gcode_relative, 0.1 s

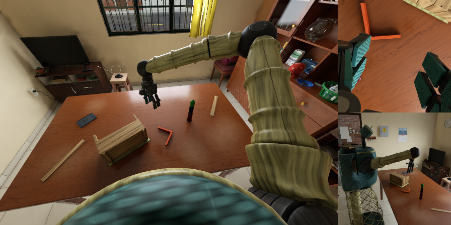R 708 -7 301, -11 -6 -99, 80 59 -12, 72. Base. Head -10 48. Camera 128 -15 836, 66 -12 -74, -18 -98 0

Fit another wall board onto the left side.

G91 G1 X6.6 Y-21.8 Z3.3 A0.6 B-0.4 C0.7 S72.5
